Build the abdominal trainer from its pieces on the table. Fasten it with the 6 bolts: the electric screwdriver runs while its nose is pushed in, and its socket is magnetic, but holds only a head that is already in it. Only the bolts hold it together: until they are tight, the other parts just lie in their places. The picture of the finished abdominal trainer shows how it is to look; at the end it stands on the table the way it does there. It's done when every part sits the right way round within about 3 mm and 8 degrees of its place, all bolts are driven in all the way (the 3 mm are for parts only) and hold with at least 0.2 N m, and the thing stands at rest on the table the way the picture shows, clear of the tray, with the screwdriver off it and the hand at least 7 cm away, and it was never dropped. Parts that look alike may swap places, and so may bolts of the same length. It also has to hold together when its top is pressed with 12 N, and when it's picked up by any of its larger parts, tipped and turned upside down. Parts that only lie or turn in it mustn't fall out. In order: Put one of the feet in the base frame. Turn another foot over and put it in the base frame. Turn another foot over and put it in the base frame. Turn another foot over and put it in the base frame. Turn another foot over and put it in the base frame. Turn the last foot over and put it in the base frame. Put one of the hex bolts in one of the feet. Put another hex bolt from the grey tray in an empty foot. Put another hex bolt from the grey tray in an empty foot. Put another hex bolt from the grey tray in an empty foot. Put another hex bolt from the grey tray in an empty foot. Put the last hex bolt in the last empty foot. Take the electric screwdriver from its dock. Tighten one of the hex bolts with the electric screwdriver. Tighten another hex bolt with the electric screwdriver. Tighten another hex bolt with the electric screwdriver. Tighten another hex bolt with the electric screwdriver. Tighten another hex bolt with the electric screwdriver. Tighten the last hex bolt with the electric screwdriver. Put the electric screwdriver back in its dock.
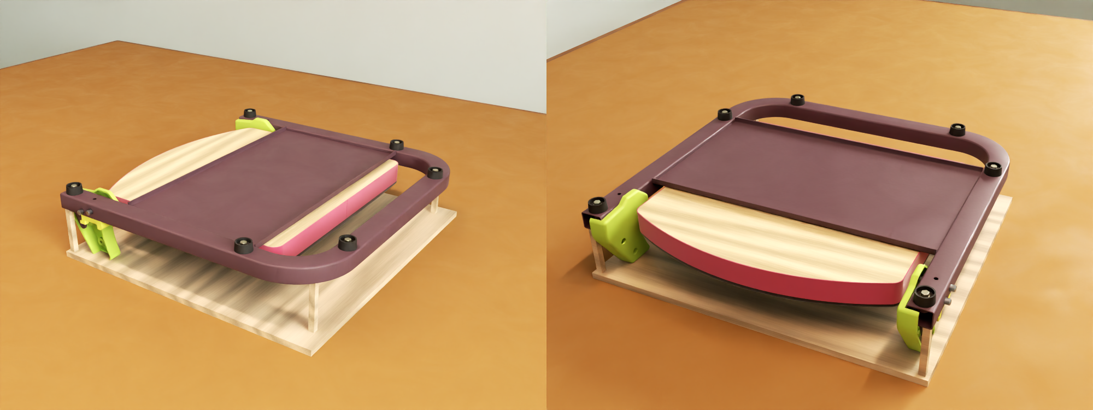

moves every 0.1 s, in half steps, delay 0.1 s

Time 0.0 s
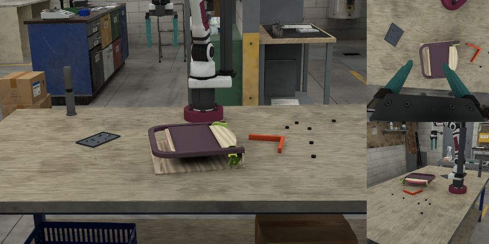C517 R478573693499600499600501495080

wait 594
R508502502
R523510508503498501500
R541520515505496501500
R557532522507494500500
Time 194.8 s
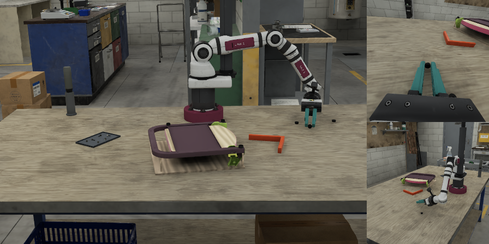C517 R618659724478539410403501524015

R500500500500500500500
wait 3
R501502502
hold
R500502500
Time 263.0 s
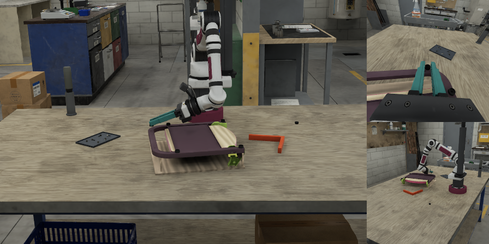C517 R463639682407536503503501600015

hold
hold
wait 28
R500502500
R501506497
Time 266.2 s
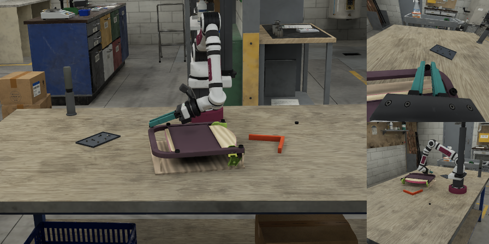C517 R463639682407536502503501600015

R500510496
R498512497
R497510499
R499508498
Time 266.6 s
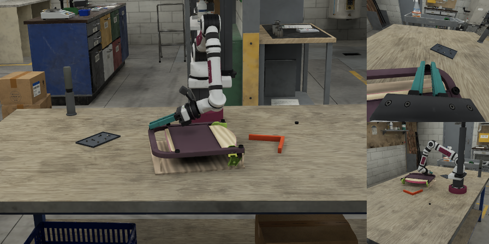C517 R463641681407536502503501600015

R500506500
hold
R500504500
R500504500
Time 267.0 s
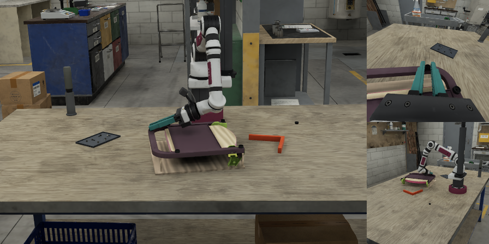C517 R463642681407536502503501600015

R500504500
R500500500
hold
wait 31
R500500500500500500508
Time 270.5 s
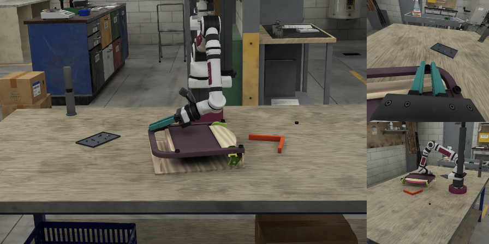C517 R463643681407536502503501600015

hold
hold
hold
hold
R500490500
